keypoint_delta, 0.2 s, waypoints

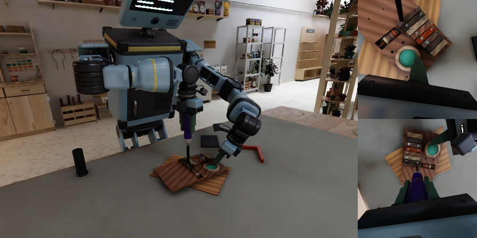R 25 278 723, 0 100 0, 78 0 -63, 34. L 141 428 731, -48 85 24, 44 0 90, 0. Base. Camera 472, -1 31 95, 100 3 0

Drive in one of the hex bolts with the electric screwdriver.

R501500499510499492488499509 L500508501503500505499500497 B500500500
